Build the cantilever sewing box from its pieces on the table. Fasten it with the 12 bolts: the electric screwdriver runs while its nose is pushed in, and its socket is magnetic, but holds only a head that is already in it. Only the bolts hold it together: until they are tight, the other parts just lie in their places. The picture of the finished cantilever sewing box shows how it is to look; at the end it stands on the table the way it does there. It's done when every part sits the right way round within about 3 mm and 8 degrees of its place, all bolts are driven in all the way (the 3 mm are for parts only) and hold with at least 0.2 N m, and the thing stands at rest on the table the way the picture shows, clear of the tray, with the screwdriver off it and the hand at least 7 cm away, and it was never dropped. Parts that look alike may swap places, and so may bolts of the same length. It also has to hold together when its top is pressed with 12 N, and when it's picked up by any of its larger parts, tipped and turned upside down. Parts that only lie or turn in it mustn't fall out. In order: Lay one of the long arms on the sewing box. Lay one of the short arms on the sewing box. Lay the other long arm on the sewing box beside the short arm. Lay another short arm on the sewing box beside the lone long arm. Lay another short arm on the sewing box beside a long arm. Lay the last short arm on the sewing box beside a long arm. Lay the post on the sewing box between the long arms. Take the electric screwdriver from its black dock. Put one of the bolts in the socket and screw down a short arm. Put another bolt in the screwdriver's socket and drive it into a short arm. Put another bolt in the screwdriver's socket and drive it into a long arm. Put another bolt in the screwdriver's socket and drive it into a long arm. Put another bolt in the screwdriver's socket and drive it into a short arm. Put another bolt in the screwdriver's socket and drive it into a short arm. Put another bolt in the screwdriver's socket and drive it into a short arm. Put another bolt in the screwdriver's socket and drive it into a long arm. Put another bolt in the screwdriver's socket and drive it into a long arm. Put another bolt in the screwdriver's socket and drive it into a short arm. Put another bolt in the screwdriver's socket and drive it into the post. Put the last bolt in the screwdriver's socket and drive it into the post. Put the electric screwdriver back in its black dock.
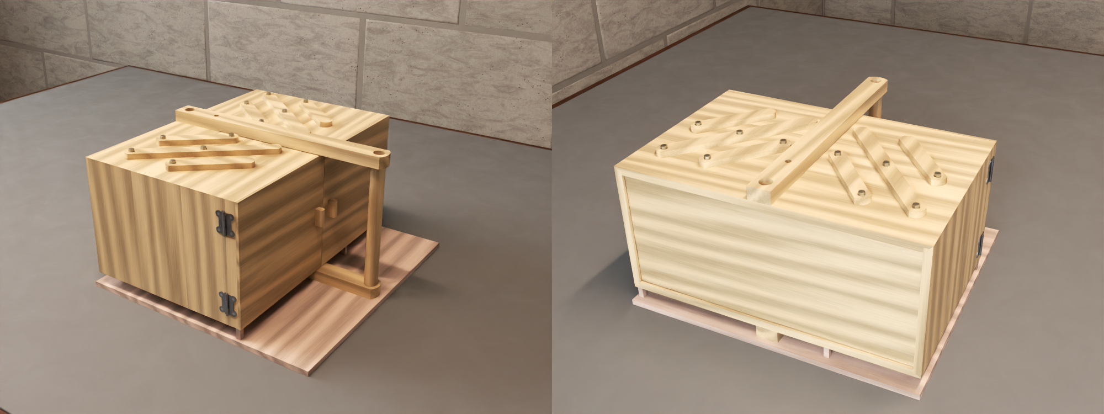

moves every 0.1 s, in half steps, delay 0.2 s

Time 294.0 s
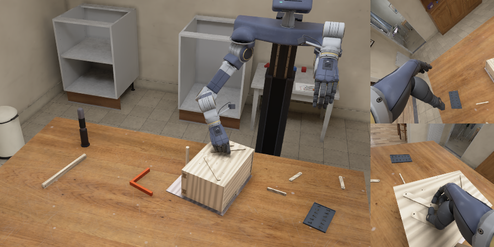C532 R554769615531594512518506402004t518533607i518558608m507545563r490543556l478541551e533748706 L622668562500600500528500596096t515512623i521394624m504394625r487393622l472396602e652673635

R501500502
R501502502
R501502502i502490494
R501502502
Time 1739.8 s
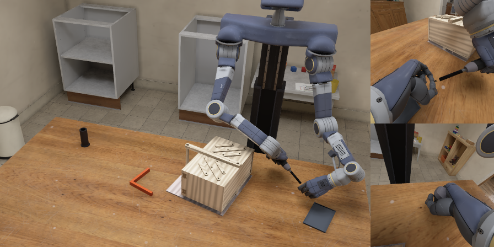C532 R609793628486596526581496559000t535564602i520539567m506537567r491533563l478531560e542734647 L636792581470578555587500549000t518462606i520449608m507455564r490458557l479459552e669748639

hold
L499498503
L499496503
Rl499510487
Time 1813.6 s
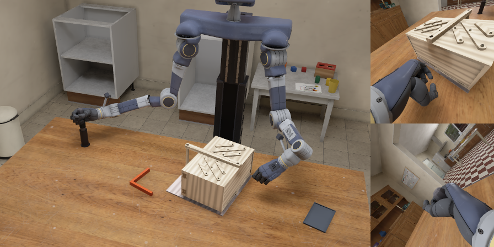C532 R369759663472495404405487528013t529527626i521557621m505553609r490538596l478533577e483752708 L589787591480591537587500549004t517467606i518439608m506457574r490460566l479461559e620750658

R503500501498500501500t492481496m500520502l496551506
Ri499506499m500513500r500515498l499528493
Rr500509498l501511495
hold
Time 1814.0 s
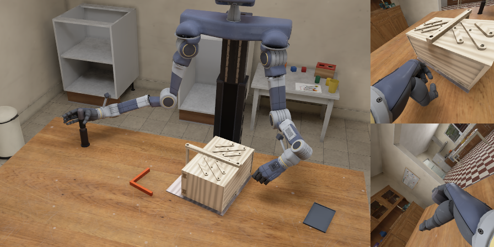C532 R369759663472494404405487528096t516489623i521605624m504600626r488601623l471598606e483752708 L589787591480591537587500549004t517467606i518439608m506457574r490460566l479461559e620750658

Rl501503498
hold
R501498502
R502496508l500502499
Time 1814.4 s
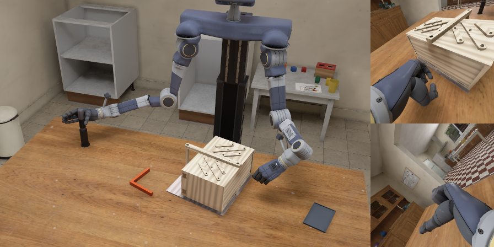C532 R369759663472494404405487528096t515488623i521604625m504606626r488607622l472603603e483752708 L589787591480591537587500549004t517467606i518439608m506457574r490460566l479461559e620750658

R505494516500498500500
R508494525
R511490535
R515482547
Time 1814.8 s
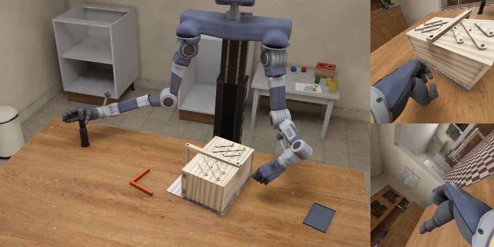C532 R369759665473494404405487527096t515488623i521604625m504606626r488607622l472604602e483752708 L589787591480591537587500549004t517467606i518439608m506457574r490460566l479461559e620750657

R519474556499500498500
R519468561
R516460560
R515450554
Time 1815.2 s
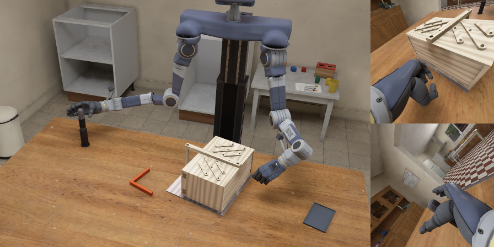C532 R373754677473495404405488528096t515488623i521604625m504606626r488607622l472605602e488754712 L589787591480591537587500549004t517467606i518439608m506457574r490460566l479461559e620750658

R513446543
R509448532
R507458519
R503468510
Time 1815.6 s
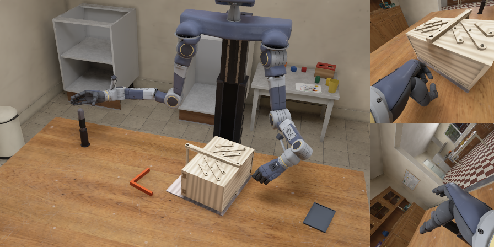C532 R376744686473495404405488528096t515488623i521604625m504606626r488607622l472605602e490754713 L589787591480591537587500549004t517467606i518439608m506457574r490460566l479461559e620750657

R502480503
hold
hold
R501498502
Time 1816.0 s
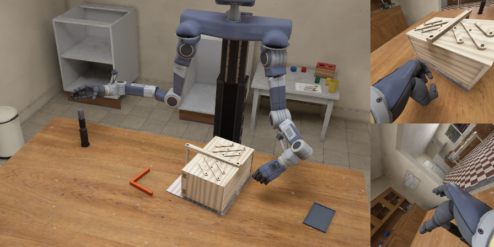C532 R376738687473494404405488527096t515488623i521604625m504606626r488607622l472605602e490754714 L589787591480591537587500549004t517467606i518439608m506457574r490460566l479461559e620750657

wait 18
L503498501
L507494500
L515488498
L521484497
L528480496
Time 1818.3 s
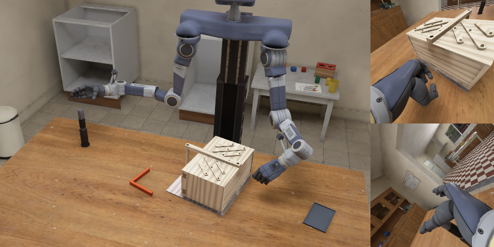C532 R376738687473494404405488527096t515488623i521604625m504606626r488607622l472605602e490754714 L590786591480591537587500549004t517467606i518439608m506457574r490460566l479461559e620750657

L535474493
L537470492
L535472493
L532476495
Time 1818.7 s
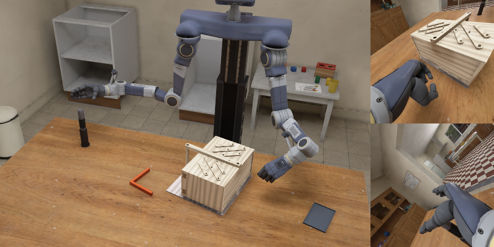C532 R376738687473494404405488527096t515488623i521604625m504606626r488607622l472605602e490754714 L596782589480591537587500549004t517467606i518439608m506457574r490460566l479461559e622748655

L524482498
L517488497
L511492498
hold
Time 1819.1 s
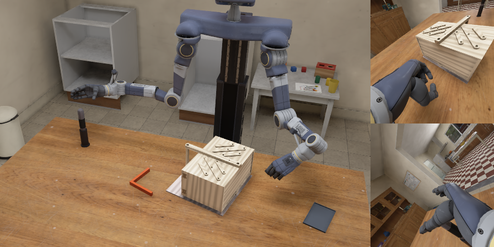C532 R376738687473494404405488527096t515488623i521604625m504606626r488607622l472605602e490754714 L602777588479591537587500549004t517467606i518439608m506457574r490460566l479461559e625746652

hold
hold
hold
hold
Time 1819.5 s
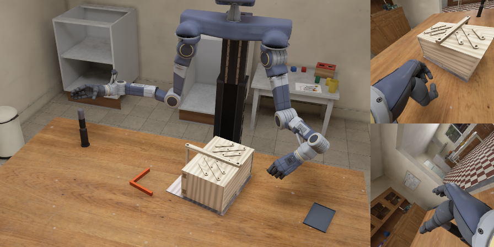C532 R376738687473494404405488527096t515488623i521604625m504606626r488607622l472605602e490754714 L604776587479591537587500549004t517467606i518439608m506457574r490460566l479461559e626746652

hold
hold
hold
hold
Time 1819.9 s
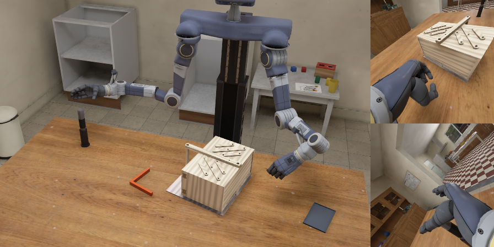C532 R376738687473494404405488527096t515488623i521604625m504606626r488607622l472605602e490754714 L604776587480591537587500549004t517467606i518439608m506457574r490460566l479461559e626746652

hold
hold
hold
hold
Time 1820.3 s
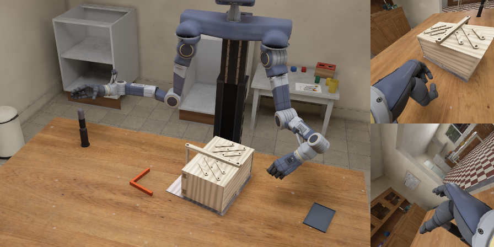C532 R376738687473494404405488527096t515488623i521604625m504606626r488607622l472605602e490754714 L604776587480591537587500549004t517467606i518439608m506457574r490460566l479461559e626746652

done
